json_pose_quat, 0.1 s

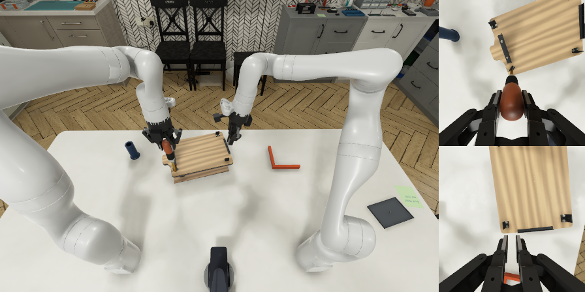R 468 -54 954, -15 21 -97, 98 12 -12, 13. L 379 186 1024, 0 -1 -100, -7 -100 0, 34. Camera -84 -1 1581, 63 -1 -77, -1 -100 0
{"right": {"position": [0.468, -0.054, 0.954], "rotation": [0.128, -0.662, -0.738, -0.031], "gripper": 0.013}, "left": {"position": [0.379, 0.186, 1.024], "rotation": [0.002, 0.999, -0.034, 0.000], "gripper": 0.034}}

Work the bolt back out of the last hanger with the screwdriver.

{"right": {"position": [0.481, -0.044, 0.915], "rotation": [0.106, -0.617, -0.777, -0.073], "gripper": 0.012}, "left": {"position": [0.380, 0.186, 1.024], "rotation": [0.003, 0.999, -0.034, 0.001], "gripper": 0.000}}
